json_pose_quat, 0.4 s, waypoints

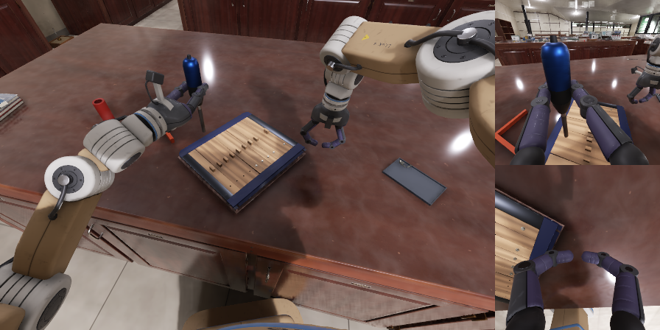R 533 -289 73, 0 0 -100, -45 -89 0, 11, tips 0 -14 130, 0 14 130. L 572 22 266, 78 -62 -8, -62 -79 5, 24, tips 0 -7 151, 0 -48 156. Base. Head -8 50. Camera 103 -12 545, 63 -9 -77, -14 -99 0
{"right": {"position": [0.533, -0.289, 0.073], "rotation": [0.001, -0.973, 0.232, 0.000], "gripper": 0.011, "thumb": [0.000, -0.014, 0.130], "index": [0.000, 0.014, 0.130]}, "left": {"position": [0.572, 0.022, 0.266], "rotation": [0.238, 0.699, -0.224, 0.636], "gripper": 0.024, "thumb": [0.000, -0.007, 0.151], "index": [0.000, -0.048, 0.156]}, "base": [0.000, 0.000, 0.000], "head": [-0.141, 0.874]}

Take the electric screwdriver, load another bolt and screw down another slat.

{"right": {"index": [0.000, 0.013, 0.131]}, "left": {"position": [0.574, 0.023, 0.265], "rotation": [0.237, 0.699, -0.223, 0.636], "gripper": 0.009, "thumb": [0.000, -0.061, 0.101], "index": [0.000, 0.026, 0.139]}, "base": [-0.012, -0.041, 0.075], "head": [-0.140, 0.874]}
